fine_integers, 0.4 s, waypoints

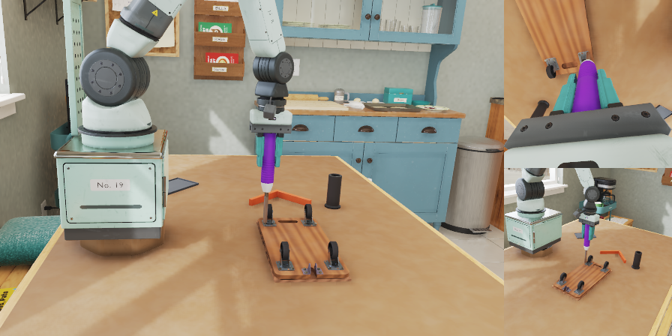R 342 29 183, -1 -1 -100, -100 3 0, 32. Camera 144 -1026 453, 14 95 -26, 99 -14 4
34249,2894,18338,21750,-22475,106,3162

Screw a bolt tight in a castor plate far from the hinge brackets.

34293,2994,18256,21747,-22470,85,36
